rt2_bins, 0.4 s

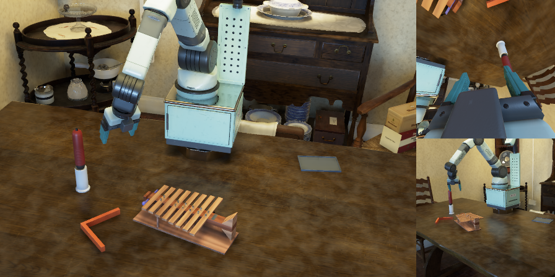R 396 -187 257, -34 -32 -89, 71 -71 -2, 80. Camera 1684 339 1072, -84 -16 -51, -21 98 4

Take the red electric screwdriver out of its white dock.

0 119 80 140 153 97 46 38
